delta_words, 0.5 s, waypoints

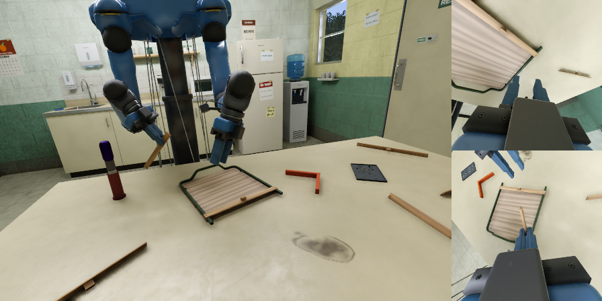R -234 192 698, 61 76 -20, -53 21 -82, 3. L -40 236 595, -35 93 -8, -48 -26 -84, 32. Base. Camera 412, -3 33 94, 100 8 0

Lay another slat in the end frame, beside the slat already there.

R right 63 down 8 near 80 tipaway 11 cw 21 tipright 23 close 3 L right 0
